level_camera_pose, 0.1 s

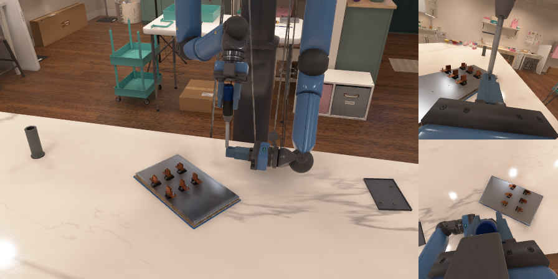R 54 482 993, -11 86 -50, -97 2 24, 35. L 66 654 1002, -97 0 23, 23 0 97, 3. Camera 747, 0 52 85, 100 0 0
R514620498489586450403502524035 L516663500403500523523500597003

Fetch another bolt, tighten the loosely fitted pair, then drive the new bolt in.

R514622498488585449403501524000 L517663500403500523523500597005
